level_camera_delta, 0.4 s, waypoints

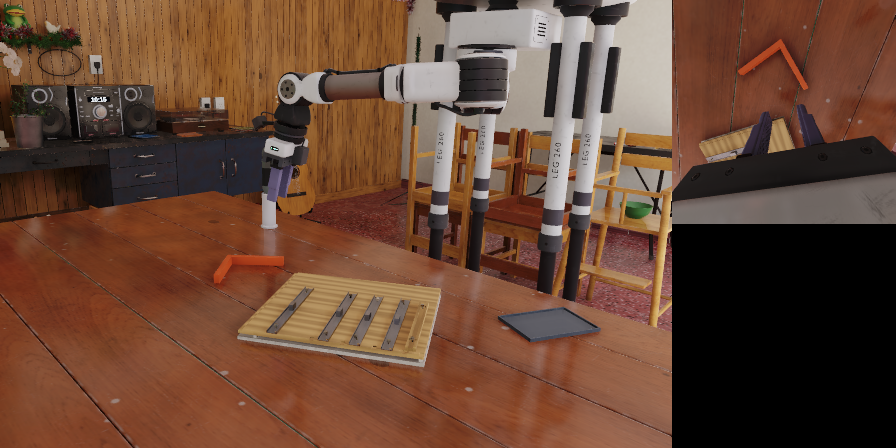R -121 256 1163, -20 98 8, 36 0 93, 36. Base. Camera 439, 0 27 96, 100 -2 0

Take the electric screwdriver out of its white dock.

R486465615498504493503
